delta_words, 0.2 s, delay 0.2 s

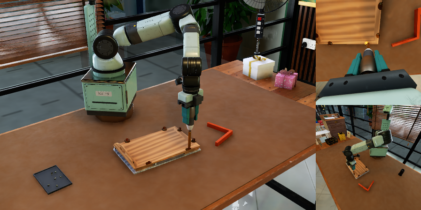R 114 708 1285, -1 100 1, 76 0 65, 37. Camera 875, -1 45 89, 100 2 0

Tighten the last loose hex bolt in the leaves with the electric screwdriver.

R near 1 close 37
